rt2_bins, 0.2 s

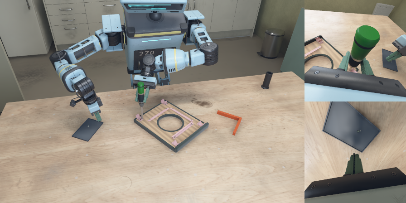R 503 -370 62, -4 17 -98, -97 -23 0, 2. L 516 -151 157, 75 -36 -55, -43 -90 0, 31. Base. Camera 1480 -264 876, -79 14 -60, 18 98 -1

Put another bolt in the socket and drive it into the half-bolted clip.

0 136 146 128 135 143 74 255 128 128 128 128 128 128 255 128 128 128
